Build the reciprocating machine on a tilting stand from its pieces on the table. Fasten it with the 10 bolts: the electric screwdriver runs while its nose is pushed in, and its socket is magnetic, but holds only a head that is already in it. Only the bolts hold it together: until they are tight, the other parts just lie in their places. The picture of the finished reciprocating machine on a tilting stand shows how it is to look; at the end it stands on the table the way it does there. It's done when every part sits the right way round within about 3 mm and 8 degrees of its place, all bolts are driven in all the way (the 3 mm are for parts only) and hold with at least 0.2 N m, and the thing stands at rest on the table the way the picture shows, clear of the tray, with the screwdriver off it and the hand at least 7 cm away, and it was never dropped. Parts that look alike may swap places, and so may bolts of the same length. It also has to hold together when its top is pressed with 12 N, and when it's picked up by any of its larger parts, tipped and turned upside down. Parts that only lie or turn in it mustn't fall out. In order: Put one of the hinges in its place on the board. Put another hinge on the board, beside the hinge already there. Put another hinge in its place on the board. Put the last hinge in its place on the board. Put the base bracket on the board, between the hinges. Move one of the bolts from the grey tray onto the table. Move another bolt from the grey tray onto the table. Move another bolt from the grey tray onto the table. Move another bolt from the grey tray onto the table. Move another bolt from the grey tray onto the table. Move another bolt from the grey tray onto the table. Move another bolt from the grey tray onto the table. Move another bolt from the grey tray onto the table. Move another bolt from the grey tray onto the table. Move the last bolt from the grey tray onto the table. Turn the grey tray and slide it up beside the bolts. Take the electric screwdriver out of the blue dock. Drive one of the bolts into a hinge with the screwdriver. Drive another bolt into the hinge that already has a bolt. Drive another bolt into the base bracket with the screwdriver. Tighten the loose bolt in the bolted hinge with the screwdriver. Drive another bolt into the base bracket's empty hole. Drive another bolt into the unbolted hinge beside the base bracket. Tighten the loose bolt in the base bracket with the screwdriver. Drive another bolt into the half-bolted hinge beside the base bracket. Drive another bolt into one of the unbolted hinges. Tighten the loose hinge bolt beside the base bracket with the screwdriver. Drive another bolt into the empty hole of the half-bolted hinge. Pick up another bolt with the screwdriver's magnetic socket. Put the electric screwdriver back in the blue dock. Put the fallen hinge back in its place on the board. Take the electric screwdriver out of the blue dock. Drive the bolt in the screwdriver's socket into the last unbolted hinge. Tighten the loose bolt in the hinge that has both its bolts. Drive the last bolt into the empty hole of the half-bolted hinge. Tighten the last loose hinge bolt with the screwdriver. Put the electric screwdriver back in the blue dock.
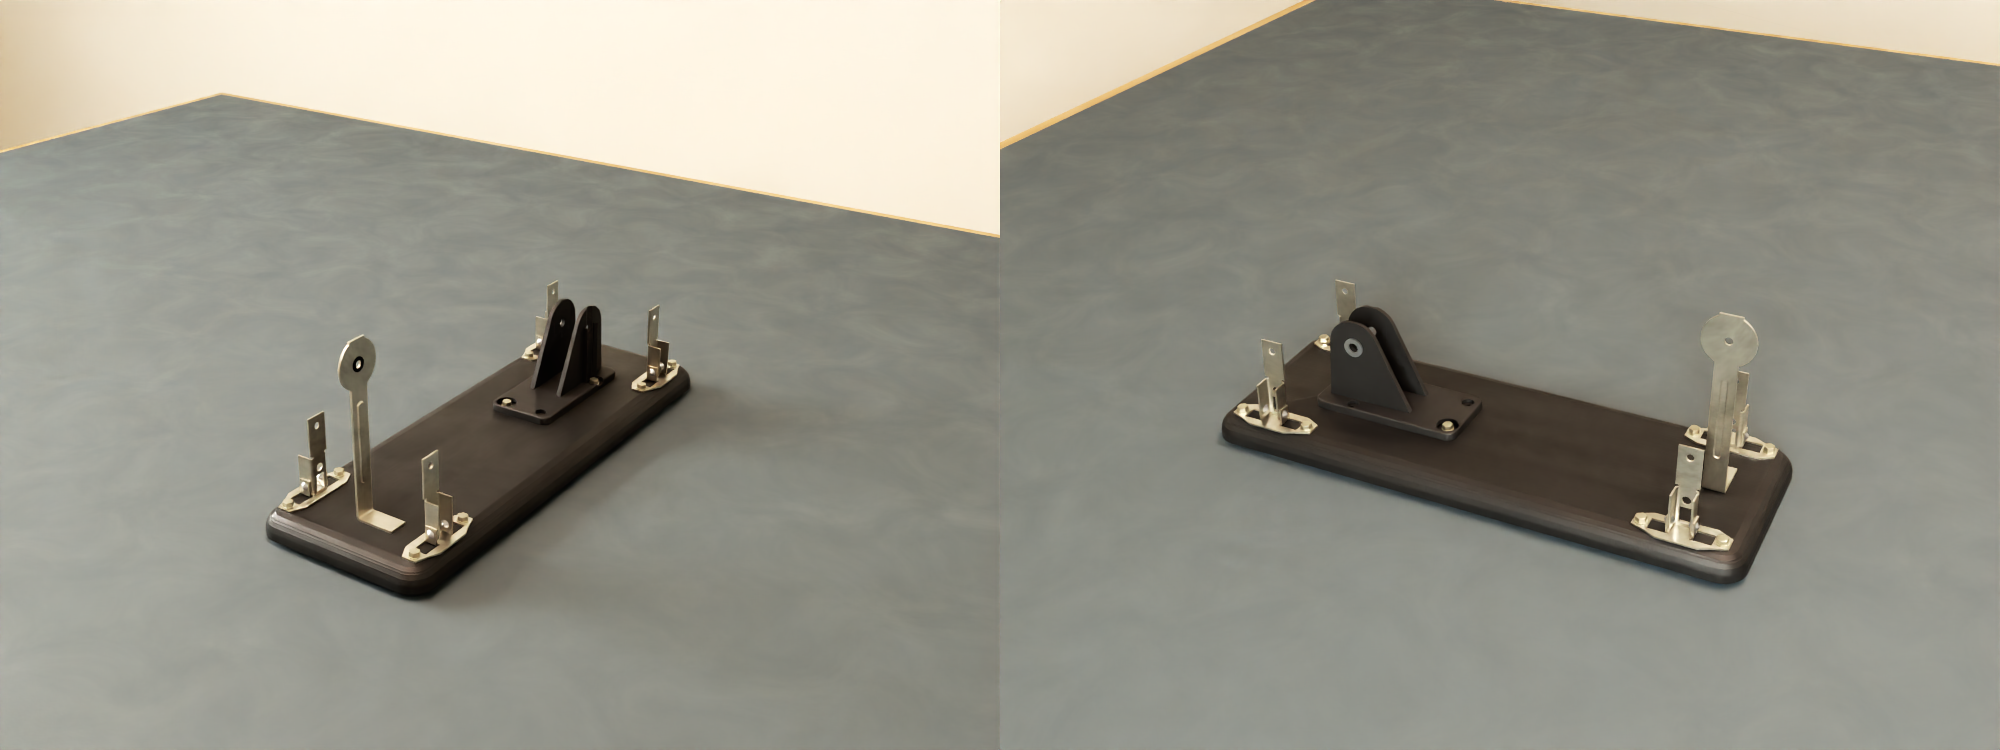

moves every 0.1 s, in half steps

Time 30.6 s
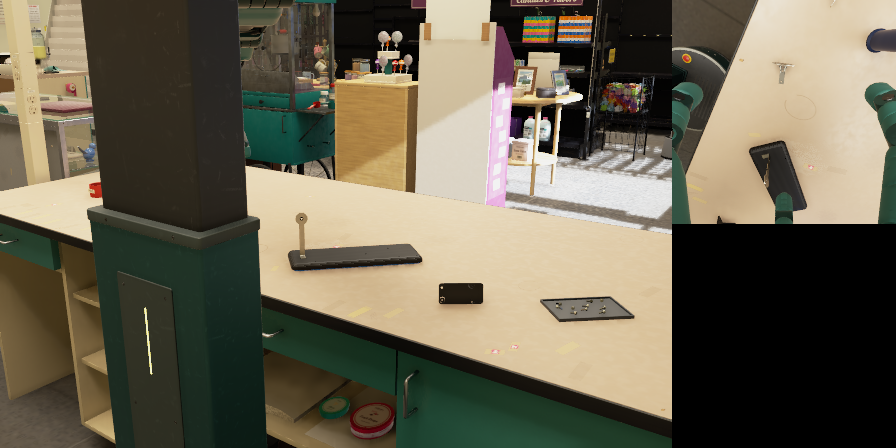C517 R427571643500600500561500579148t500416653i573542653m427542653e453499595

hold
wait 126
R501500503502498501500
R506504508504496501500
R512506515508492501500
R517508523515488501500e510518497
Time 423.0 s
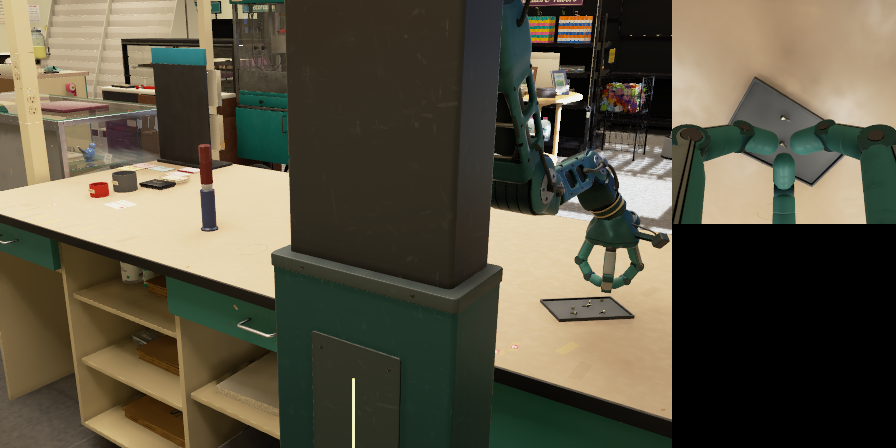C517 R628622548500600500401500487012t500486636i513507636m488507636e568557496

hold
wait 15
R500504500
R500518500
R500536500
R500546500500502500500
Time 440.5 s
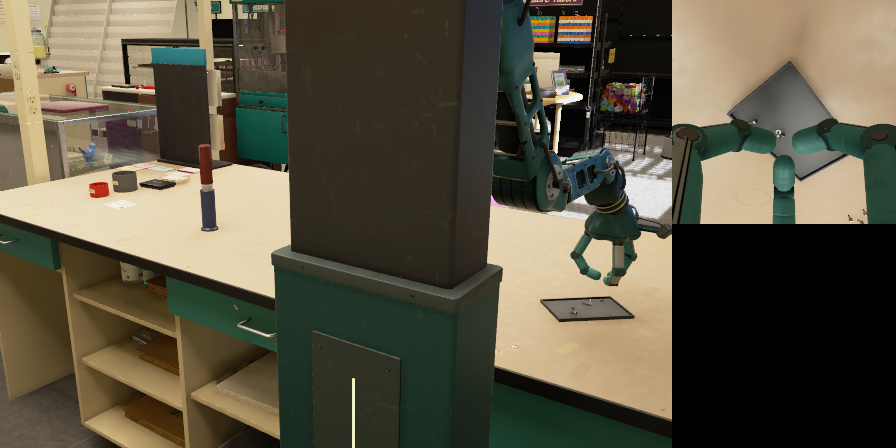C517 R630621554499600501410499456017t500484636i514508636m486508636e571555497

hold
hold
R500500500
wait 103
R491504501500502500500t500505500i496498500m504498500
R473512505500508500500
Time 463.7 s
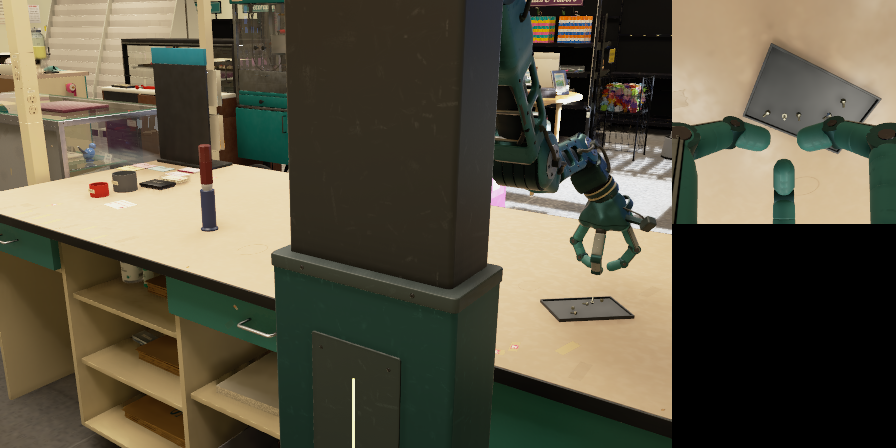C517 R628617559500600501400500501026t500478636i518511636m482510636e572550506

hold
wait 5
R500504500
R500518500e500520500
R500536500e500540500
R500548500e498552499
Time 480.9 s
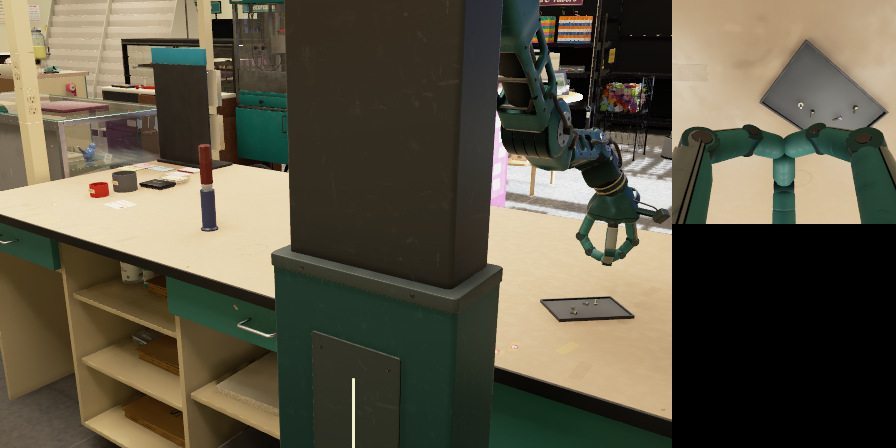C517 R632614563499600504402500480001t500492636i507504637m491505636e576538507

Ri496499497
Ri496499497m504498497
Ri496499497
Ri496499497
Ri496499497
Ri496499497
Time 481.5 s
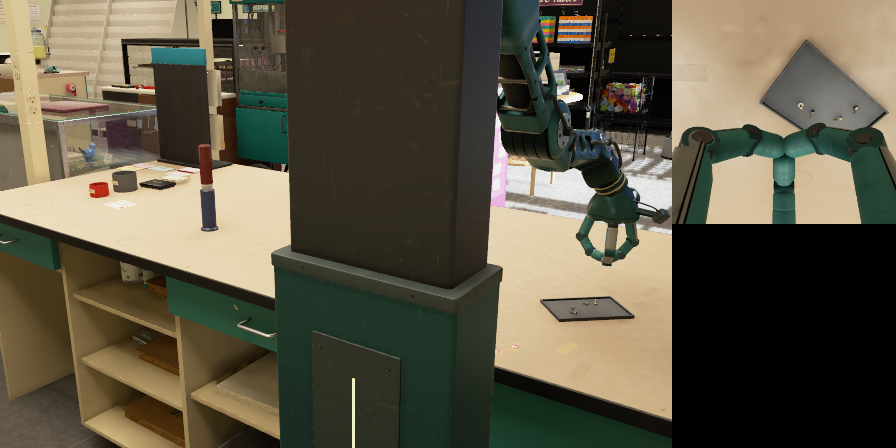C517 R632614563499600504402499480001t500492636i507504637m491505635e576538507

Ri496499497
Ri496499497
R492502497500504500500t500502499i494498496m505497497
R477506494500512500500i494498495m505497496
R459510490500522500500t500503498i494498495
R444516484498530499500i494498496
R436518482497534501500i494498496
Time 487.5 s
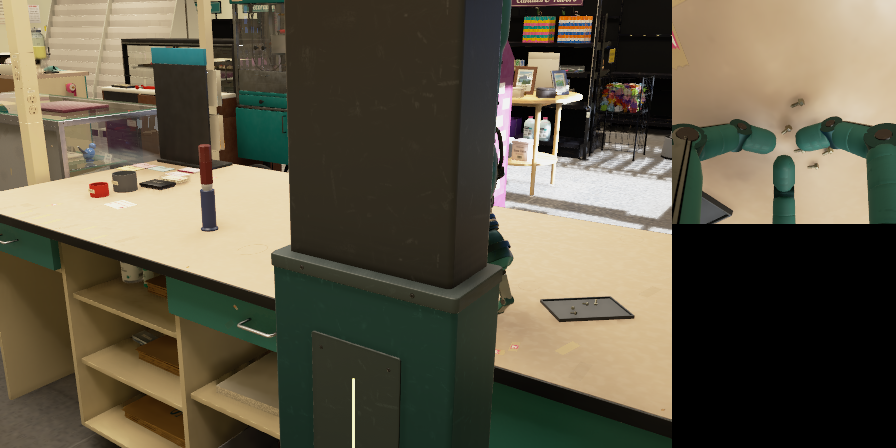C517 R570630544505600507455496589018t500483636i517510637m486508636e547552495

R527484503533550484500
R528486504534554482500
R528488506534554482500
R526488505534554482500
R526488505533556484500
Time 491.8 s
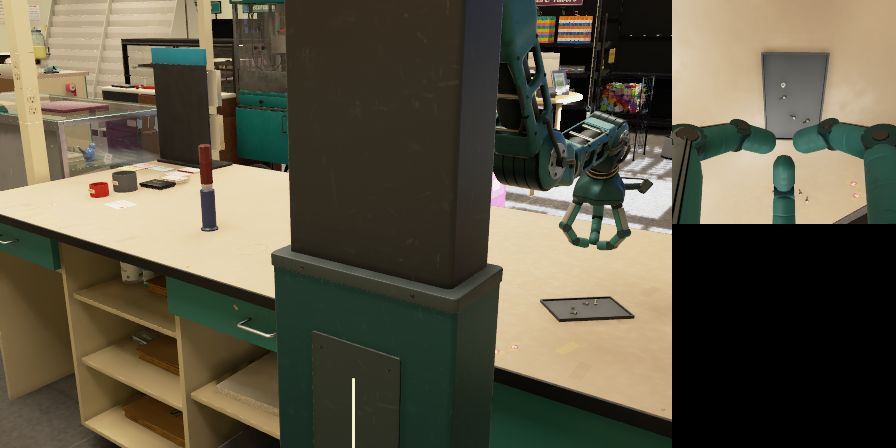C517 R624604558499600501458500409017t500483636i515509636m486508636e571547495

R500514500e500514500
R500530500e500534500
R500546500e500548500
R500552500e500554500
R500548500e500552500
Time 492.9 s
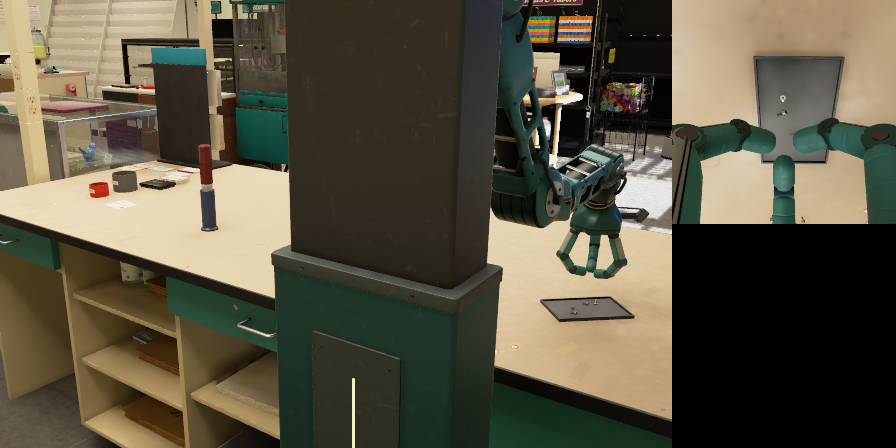C517 R624618558499600501458500409017t500483636i515509636m486508636e571561495

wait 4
R500502500
R500512500
R501520498
R501514498
hold
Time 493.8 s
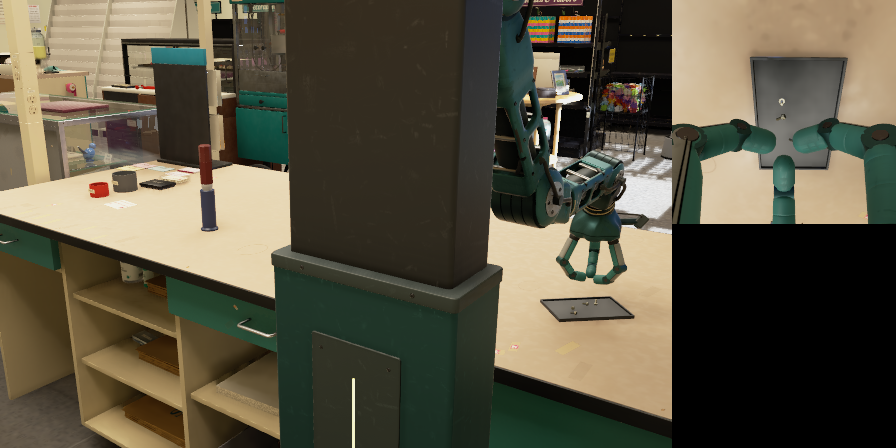C517 R624621558499600500458500409017t500483636i515509636m486508636e571561494

hold
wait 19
R500502500
R499516502498498499500
R499532502499494497500
R499546502501492498500
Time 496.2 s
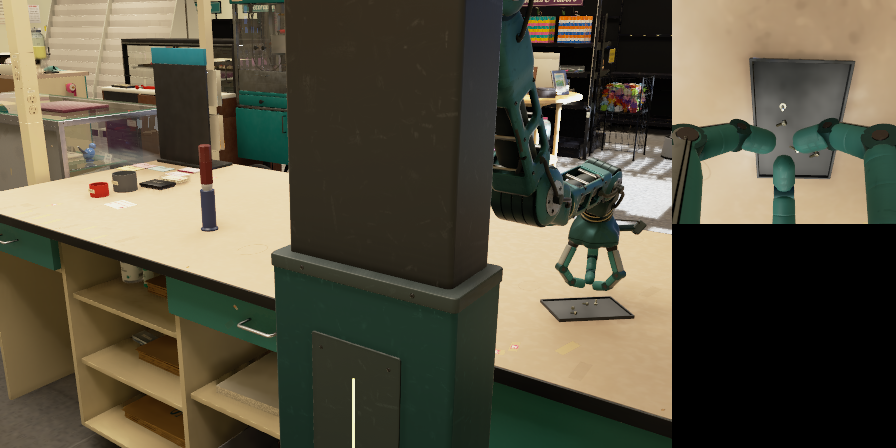C517 R624625558500600500460500409017t500483636i515509636m486508636e571561495

R498552499500492500500
R500546500
R500536500
R500520500
hold
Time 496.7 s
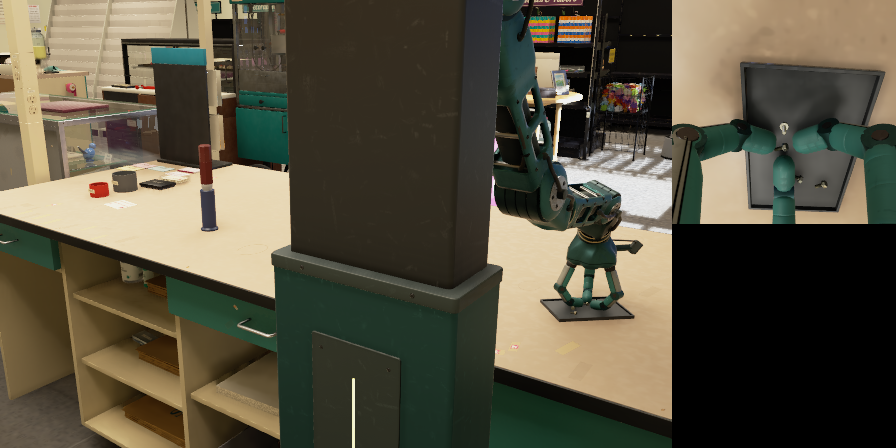C517 R624635558500600500463500407017t500484636i515509636m486508636e573559496

Rm499500501
Rt500501501i499499501m501500501
Rt500504501i496498501m504498501
hold
Rt500504500i496498500m504498500
Rt500504500i496497500m504498500
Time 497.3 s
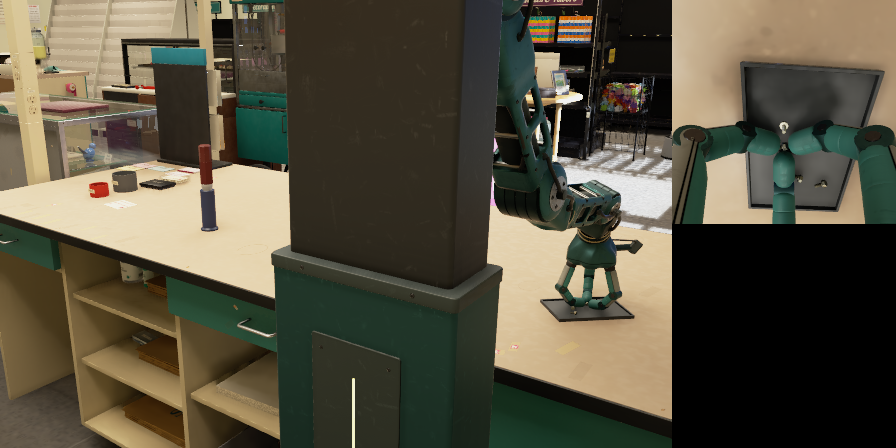C517 R623635558500600500463500407008t500488636i511506636m490506636e572560496

R500504500t500504500i496497500m504498500
Rt500504500i496498500m504498500
Rt500499500i499500500m500500501
Rt500501499i498499498m502499498
Rt500501498i497498497m503498497
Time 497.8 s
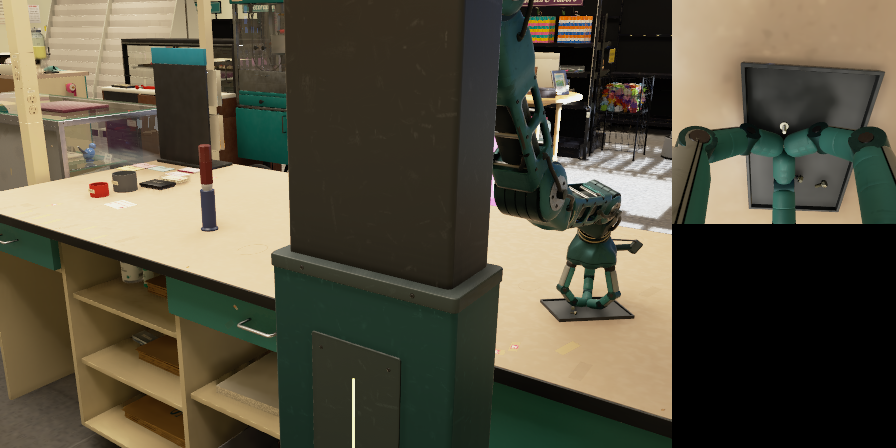C517 R624635558500600500463500407002t500490636i508505636m492504636e573559497

Rt500503499
hold
hold
hold
Rt500501499
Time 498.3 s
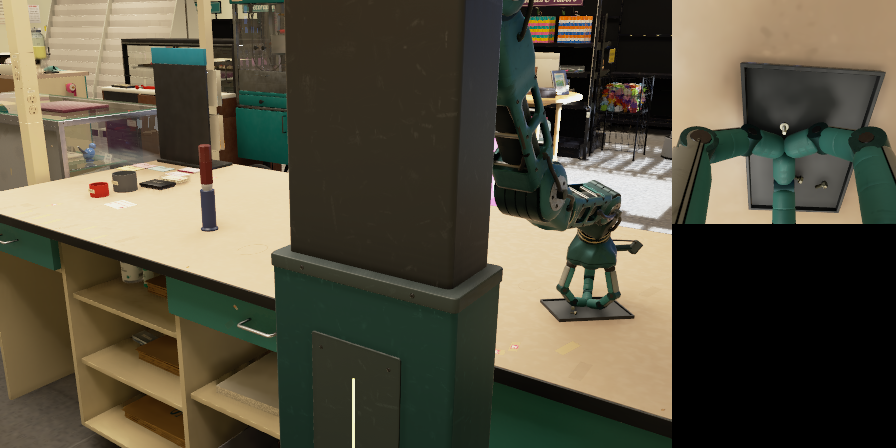C517 R624635558500600500463500407001t500492636i508505636m493504636e573559497

hold
hold
hold
hold
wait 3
R498486499498496499500t500502499i496498498m504498498
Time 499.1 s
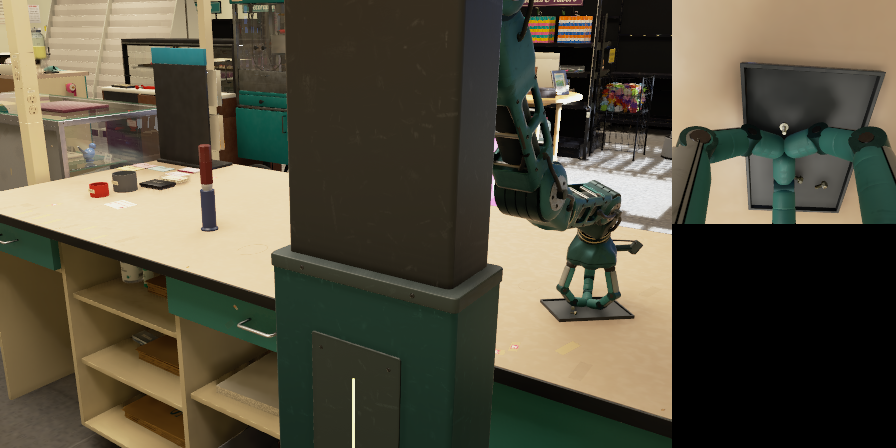C517 R623635558500600500463500407001t500491635i508505636m493504635e573559497

R496466499497492497500
R490464503489478490500i495497497
R479478505477458481500t500503498m504498497
R472488507472446477500
R470492506471444475500
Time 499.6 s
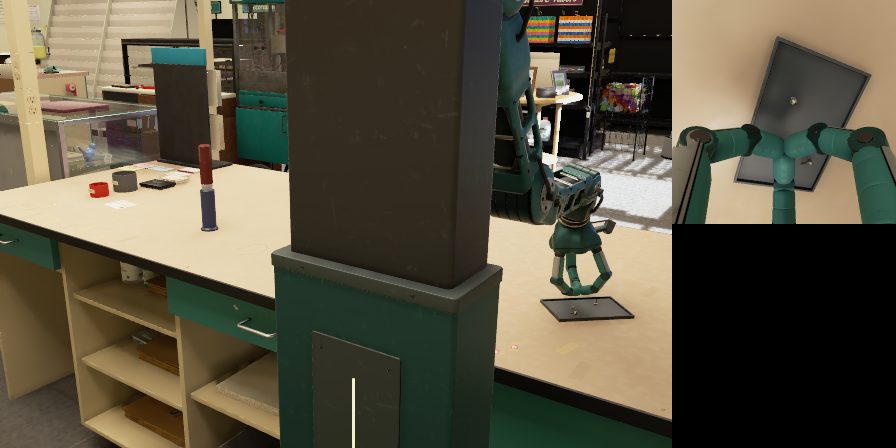C517 R619628559517598486494487401000t500492636i508504636m493504636e569561498

R471492505470442477500
R471492505471440479500
R471490505473440480500
R470492502473440480500
R470492502473440482500
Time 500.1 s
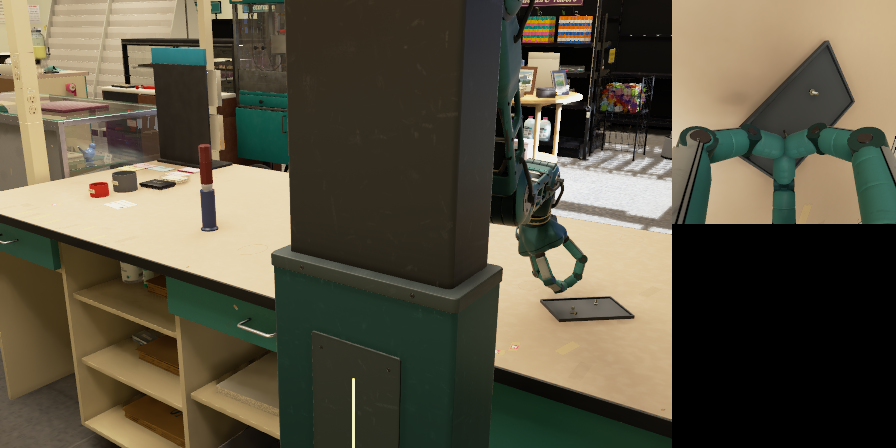C517 R612626560547586480541459418000t500492636i507504636m493504635e561562499

R470492502473440482500
R471494503474440484500
R472498501475438487500
R472500501474438489500
R472500501474438489500
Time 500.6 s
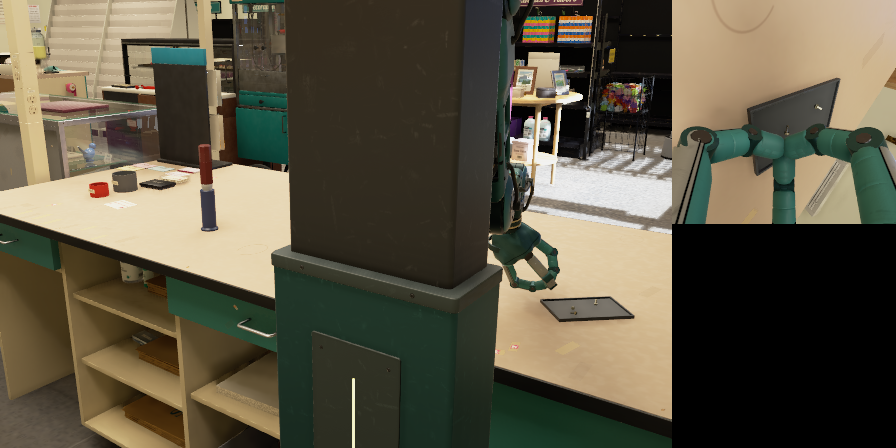C517 R606625560565576492567439458000t500492635i506504635m494504635e555565496

R472500501474436491500
R472500501475436493500
R474500501474438495500m503498499
R474500501474438495500
R474500501473436497500
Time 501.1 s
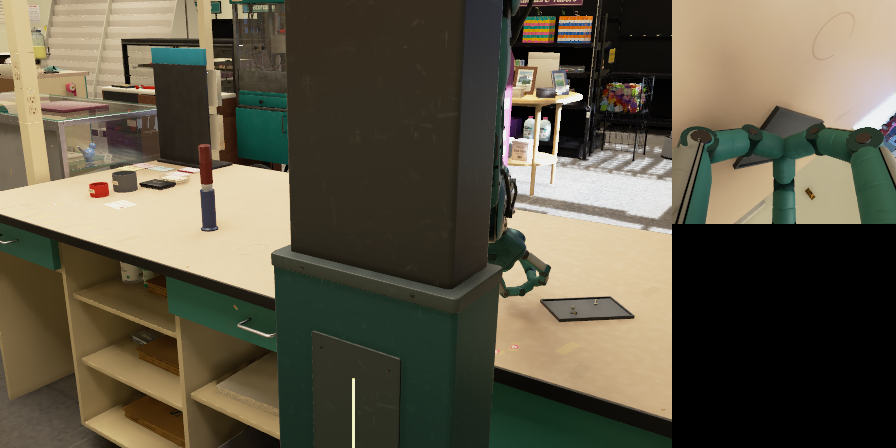C517 R597625561567572517569431522000t500492636i506504635m494504635e551567493

R474502501473436499500
R476500502473436499500
R474500501472436501500t500504497i496498497
R474500501471438503500t500503498i497498498
R473500503471438505500
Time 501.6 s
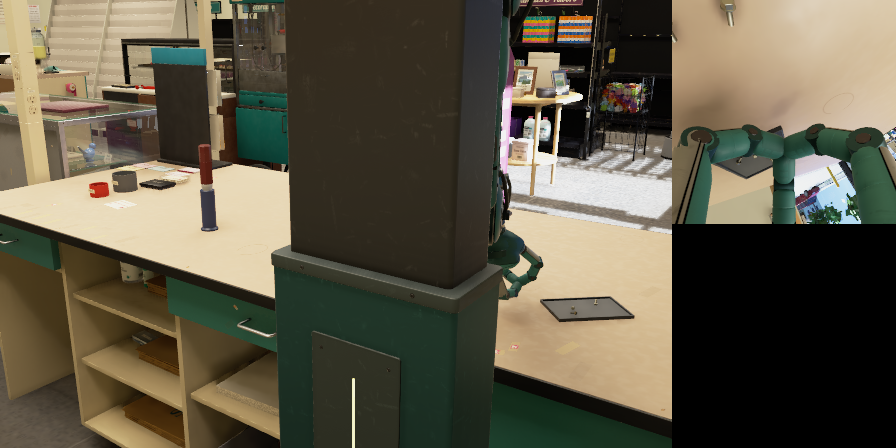C517 R590625562551579534540444572000t500492636i506504636m494504635e550567491

R475504504470438506500
R475510504468440508500
R475512506467442510500
R473512505466442511500m502499500
R473512505466442513500m502499499
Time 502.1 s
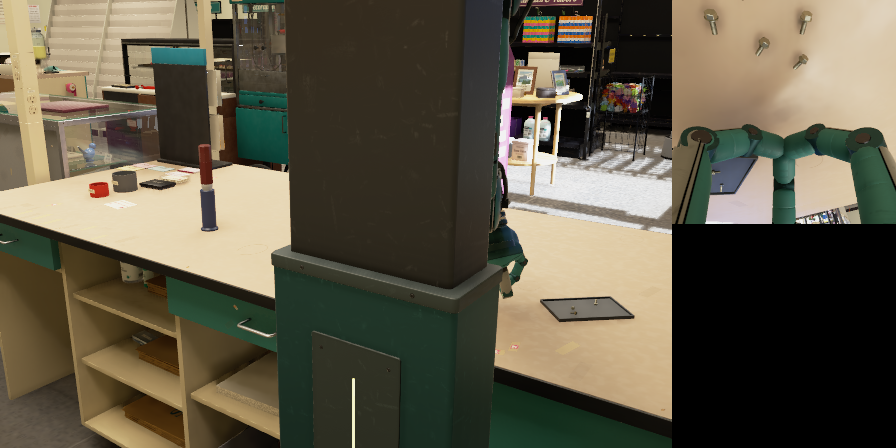C517 R582628563525592529495471596000t500492636i506504636m494504635e551565498

R475514506465442515500
R475514506464444517500
R474514508462446516500
R476514508467454514500i496498497
R481514506474464512500m502499500
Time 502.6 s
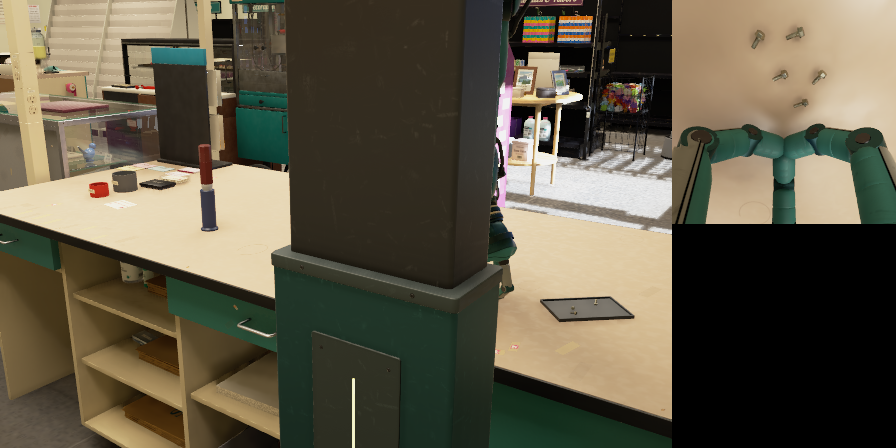C517 R575632564502600505453497588000t500492636i506504636m494504635e552556513

R489518502485478507500
R494524500495490502500
R499520497i497498498
R501508498500500500500i497498497
hold
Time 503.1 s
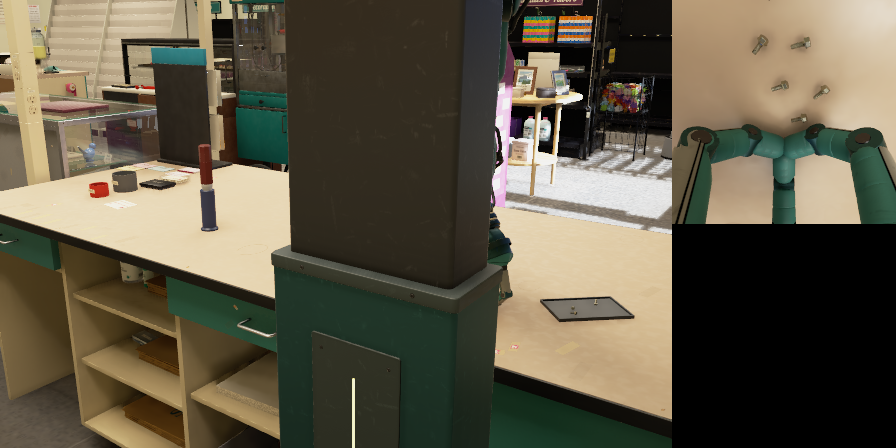C517 R574636563500600500446500584000t500492636i506504636m494503636e553551519

Rm501499500
hold
hold
hold
Rt500504497
hold
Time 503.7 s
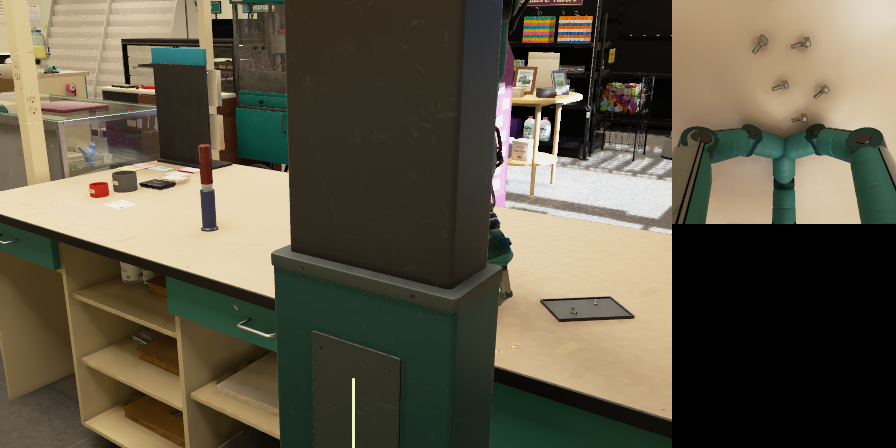C517 R574636563500600500446500584000t500492636i506504636m494503635e553551519

hold
hold
hold
hold
hold
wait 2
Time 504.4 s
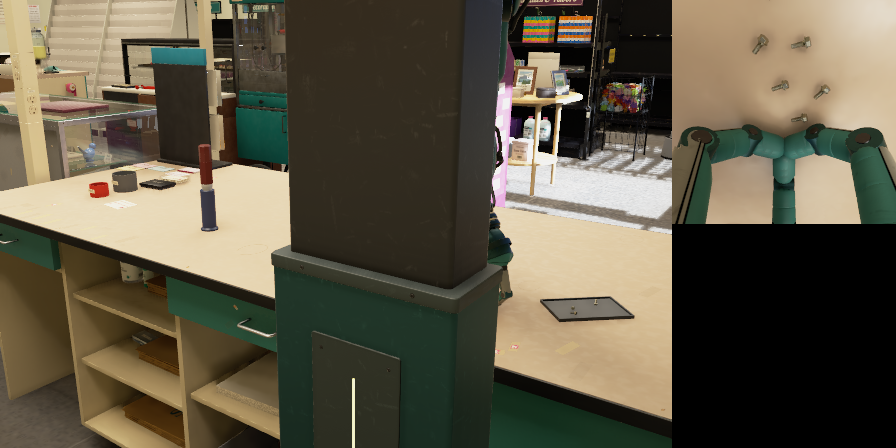C517 R574636563500600500446500584000t500492636i506504636m494503635e553551519

hold
hold
hold
hold
hold
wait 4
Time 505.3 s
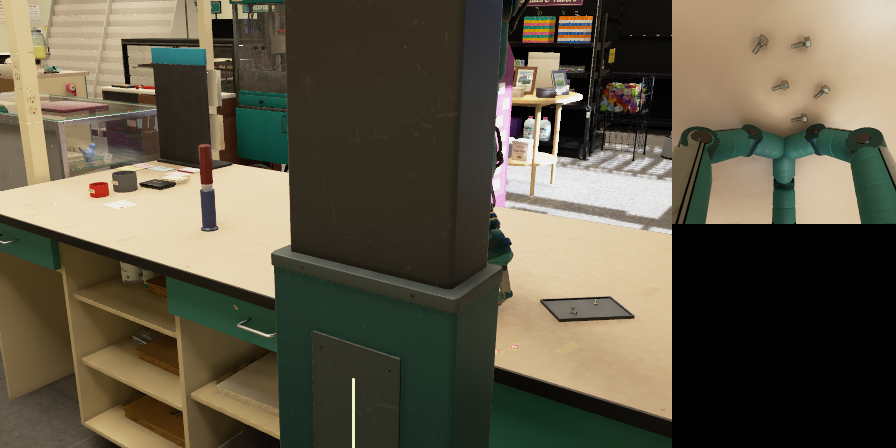C517 R574636563500600500446500584000t500492636i506504636m494503635e553551519

hold
hold
hold
hold
hold
hold
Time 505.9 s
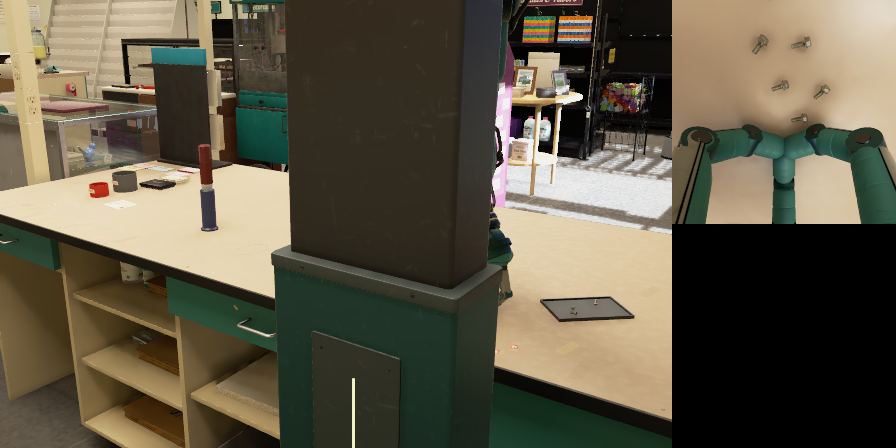C517 R574636563500600500446500584000t500492636i506504636m494503635e553551519

hold
hold
hold
hold
hold
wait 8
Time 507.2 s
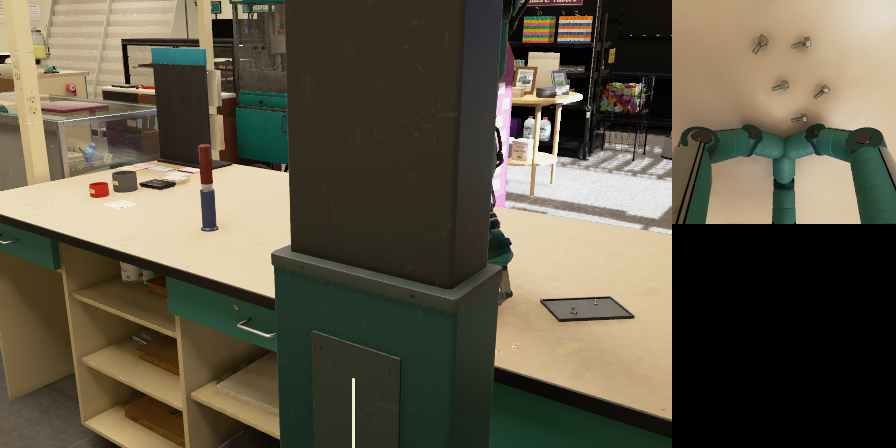C517 R574636563500600500446500584000t500492636i506504636m494503635e553551519

hold
hold
hold
hold
hold
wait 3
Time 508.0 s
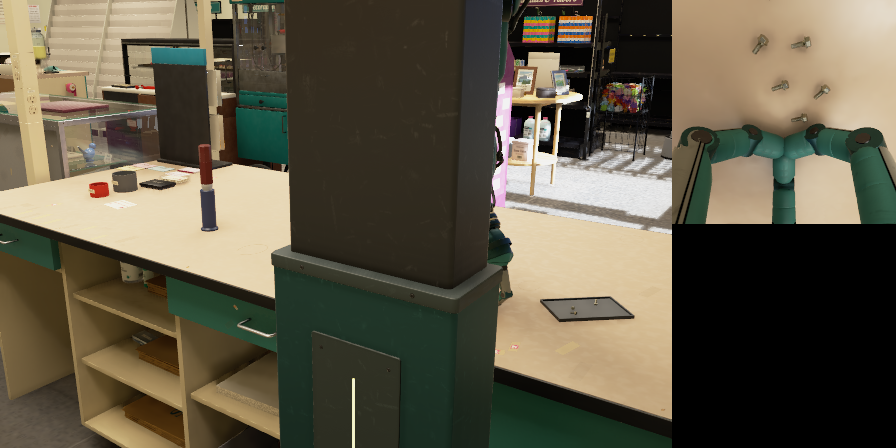C517 R574636563500600500446500584000t500492636i506504636m494503635e553551519

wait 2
Rt500503497i497499498
Rt500501499i499499499
Rt500499500i501500500m499500500
Rt500499500i501501500m499501500
R500502500t500498500i502501500m498501500
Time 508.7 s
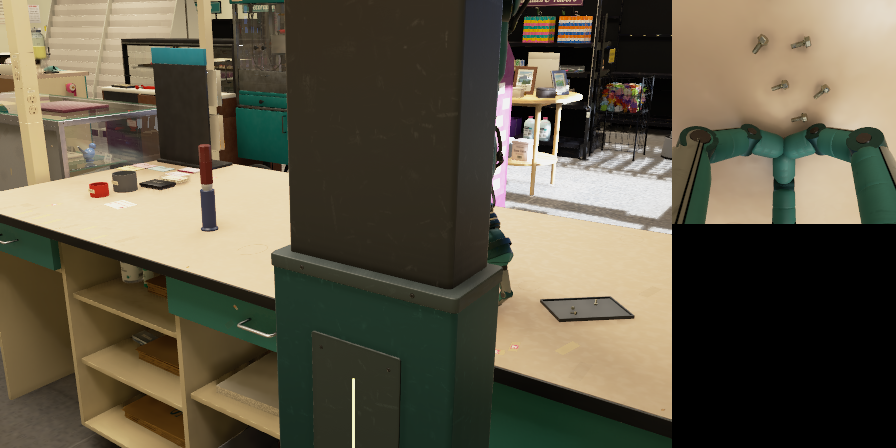C517 R574636563500600500446500584000t500491636i507504636m493504635e553551519

Rt500497500i503502500m497502500
Rt500494500i505503500m495503500
Rt500494501i506504501m494503501
Rt500494501i506504501m496502501
Ri505503502
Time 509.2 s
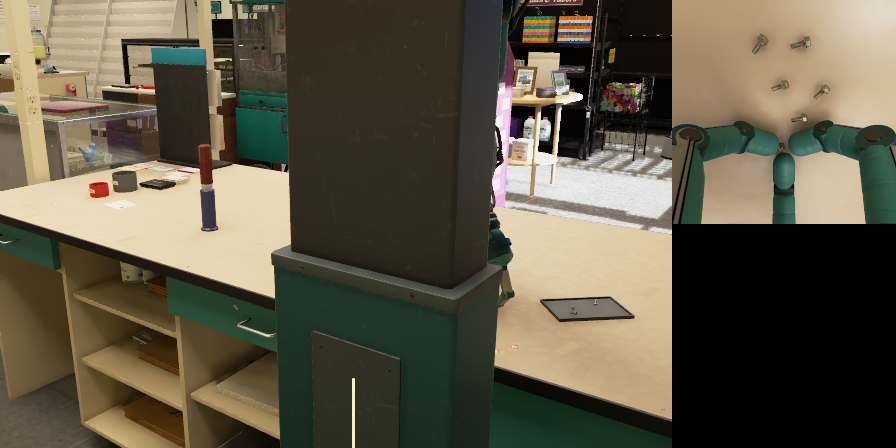C517 R574636563500600500446500584012t500485635i512507635m488507635e553551520

R500498500t500497501m499501501
R504484499t500499501i501501501
R512466496500498500500m501500500
R538460484500492500500i499500499m500500499
R565466472500486500500m499501500
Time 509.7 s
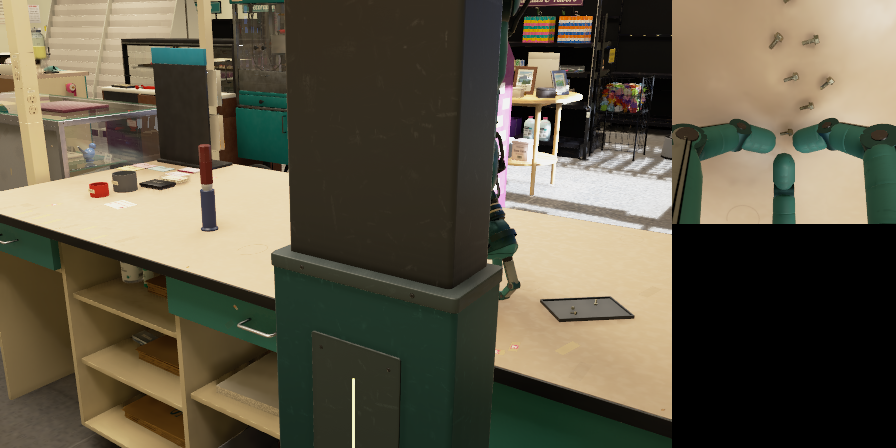C517 R577630562500600500444500583016t500483637i515509637m488507636e554554515

R585470464500482500500m498501501
R591472464500480500500m498501501
R589474464500480500500i500500501
R587474465499482497500
R582476465499482497500
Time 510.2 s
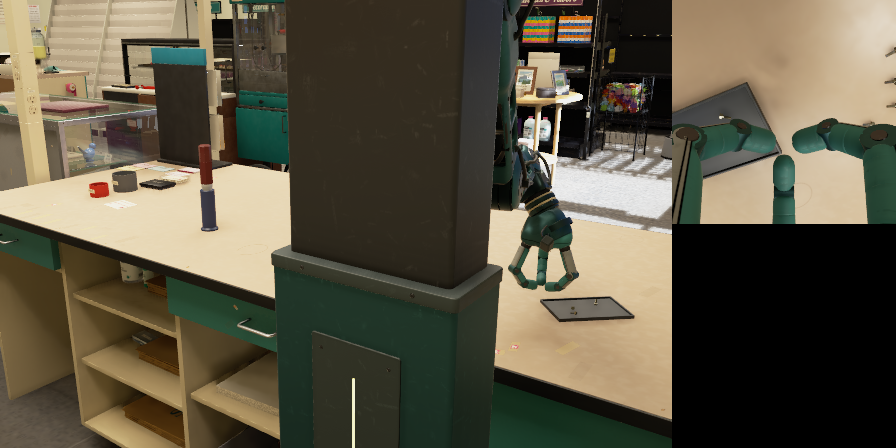C517 R601623553499600500431499572017t500483637i515508637m486508636e561558506

R577478468500484500500
R557492476500488500500
R533506486501492498500
R512510496
R503504499
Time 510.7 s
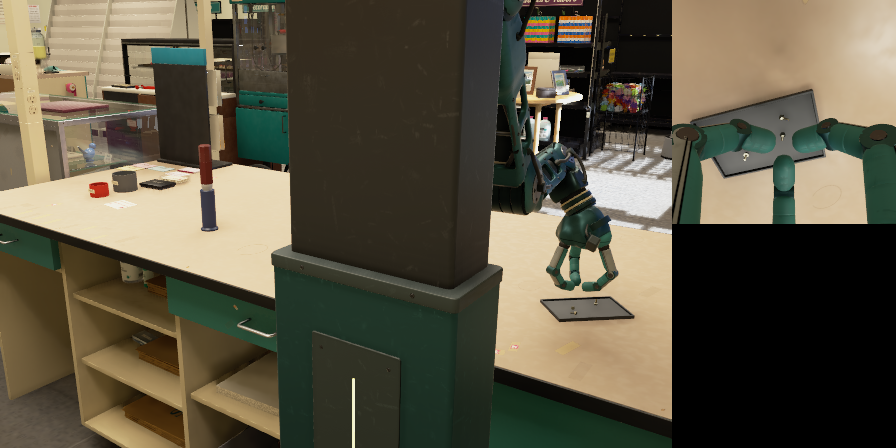C517 R614621547499600500424499565017t500483637i515508637m486508637e566559503

hold
hold
hold
hold
hold
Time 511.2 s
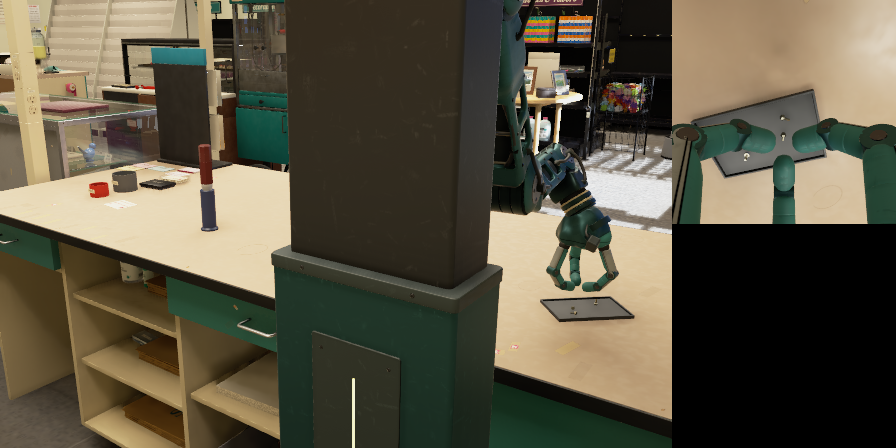C517 R614621547500600500424500565017t500483637i515508637m486508637e566559503

hold
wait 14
R500502500
R500516500500496500500
R501532503500492500500
R501546503500488500500
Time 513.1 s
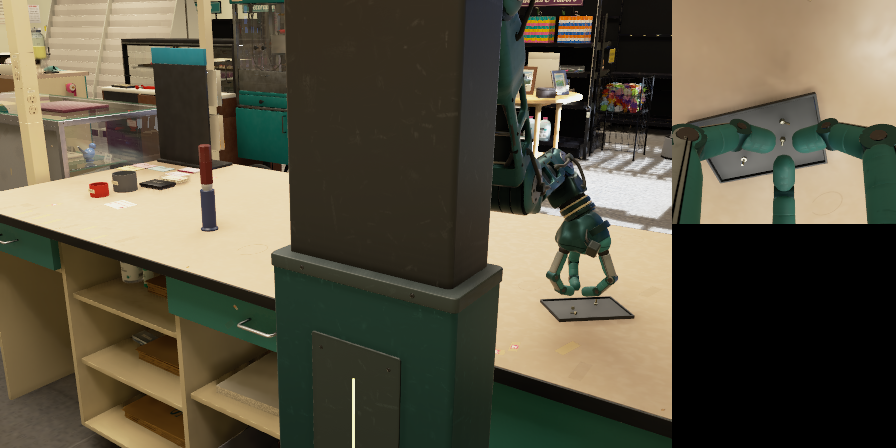C517 R614625547500600500422500563017t500483637i515508637m486508637e566559503

R501550503500488500500
R500546500500492500500
R500536500501496498500
R500522500
hold
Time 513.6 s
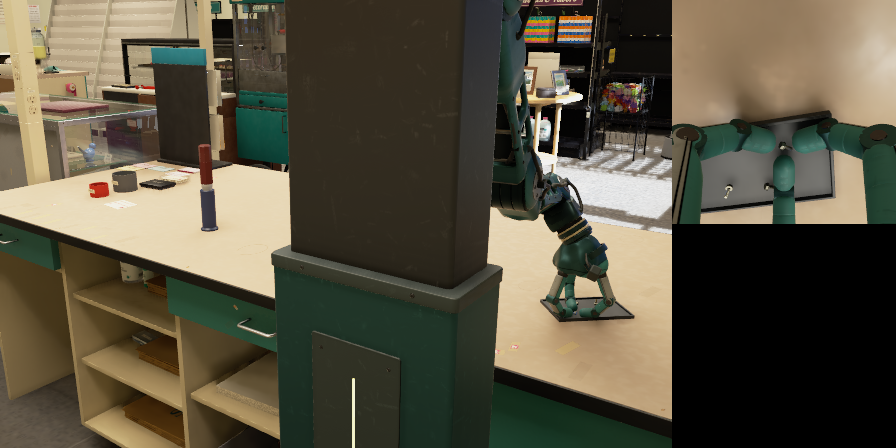C517 R614635548500600500418500558017t500483636i514508637m486508636e566558505

R500504500
hold
hold
Rt500504500i496498500m503498500
Rt500505500m504498500
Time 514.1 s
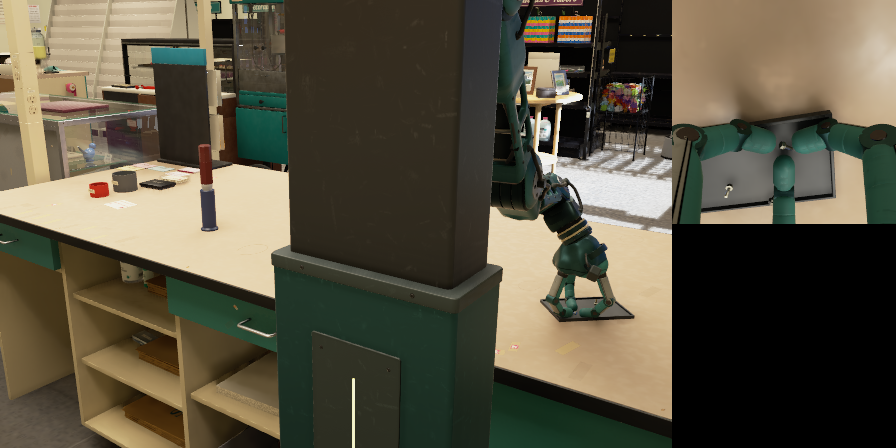C517 R614635548500600500418500558015t500484636i514508636m486508636e567558505

Ri496498500
Rt500504501i496498501m504498501
Rt500504501i496498501m504498501
Rt500504501i496498501m504498501
Rt500499500i498499500m504498500
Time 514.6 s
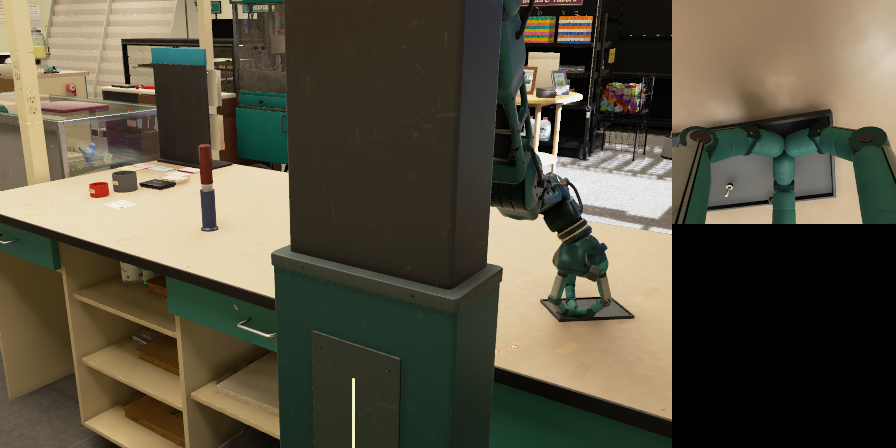C517 R614635548500600500418500558002t500491637i508505637m492505637e567558505

Rt500501499i498499498m502499498
Rt500502498i497498497m503498497
Rt500503498m502499498
hold
hold
hold
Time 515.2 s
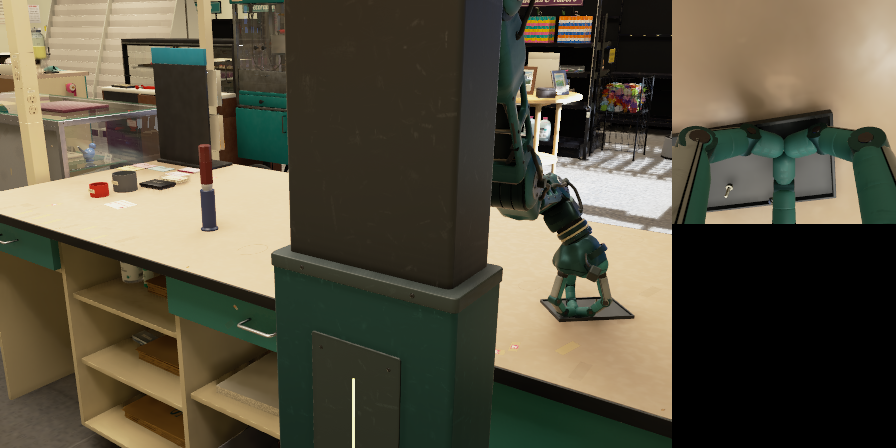C517 R614635548500600500418500558001t500491636i508504636m493504636e567558505

hold
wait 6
R499500497i497497498m503498498
R498480499502502501500
R494462500506510502500
R483464500518528504500t500503498i496497497m503498497
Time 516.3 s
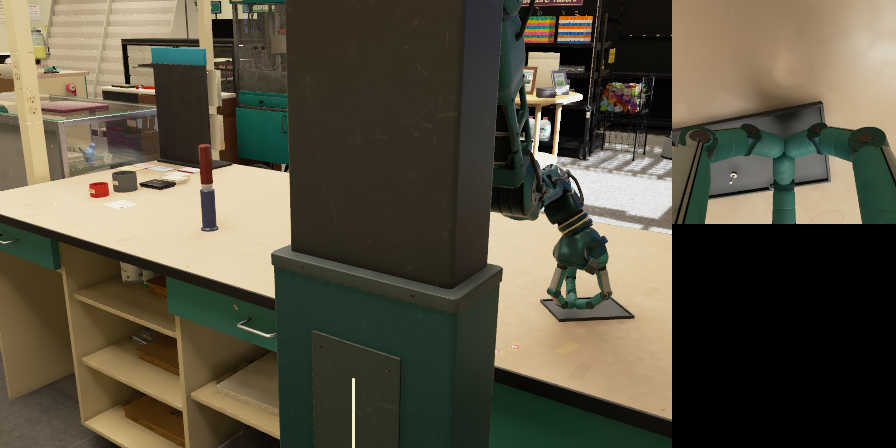C517 R613630548500600504422497562001t500491636i508504636m492504636e565559503

R474478501530546506500
R468486501533554508500i496497496m504497496
R467486503533558508500i496497497
R467486503531560509500i496497497
R466488505528560512500i496497497m504497497
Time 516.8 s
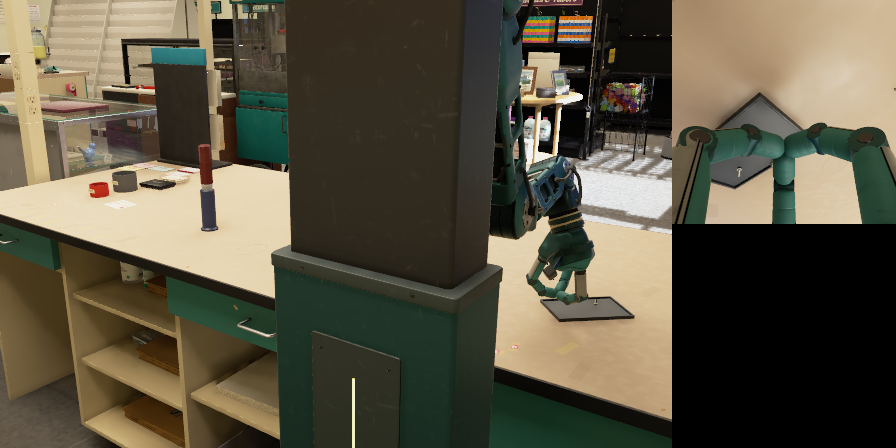C517 R604626550503594533463471588001t500491635i508504636m492504636e560565492

R466492505523562512500i496497497
R466496505519564513500i496497497
R466498507516564514500i496497497
R465500509514564515500i496497496
R465500509514564515500t500502499i496497496
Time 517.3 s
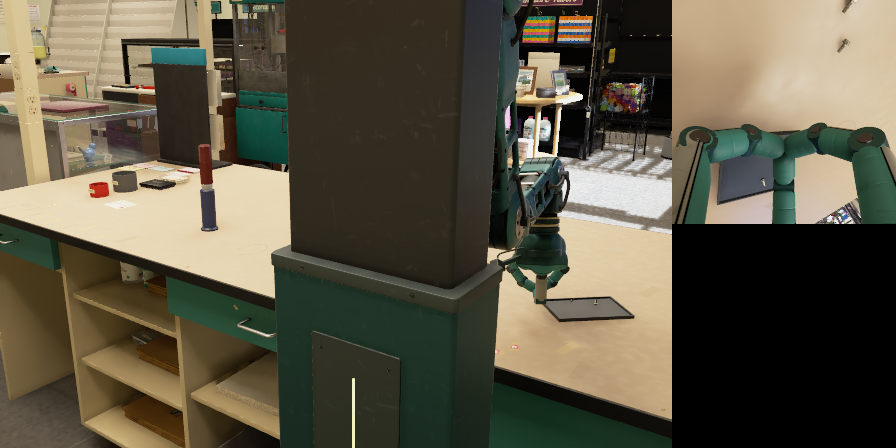C517 R595625552515589542522455587001t500491635i508504636m492504636e556567487

R464500506514564515500i496497496
R464500506511564517500i496497496m504497496
R466502507507566522500i496497496
R467504510500566525500i496497496
R467510510493564527500i496497496
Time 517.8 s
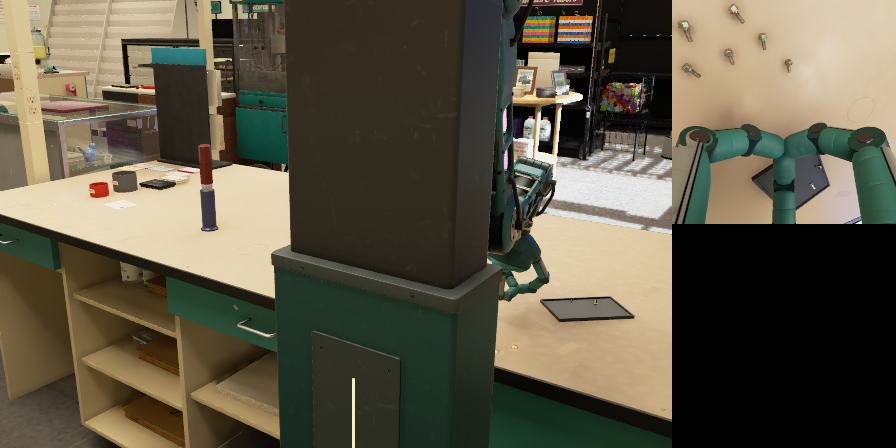C517 R586625554523591534574461555001t500491635i508504636m492504636e554568485

R466514511483560530500i496497496
R467520510475556534500i496497496
R469520510473554533500i496496496
R469522510474552531500i496496496
R474520508481542525500i496496496m504497496
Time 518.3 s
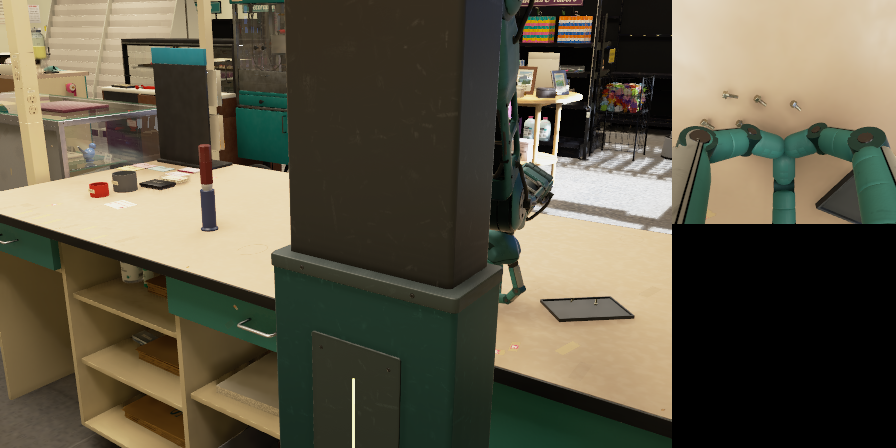C517 R576631556506600505599494514001t500491635i508504636m492504636e559564497

R482518504487530519500i496496496m504497496
R489524500492516510500i496496496m504497496
R496526499i496496496m504497496
R500518500i496496496m504497496
R500506500502500501500i496496496m504497496
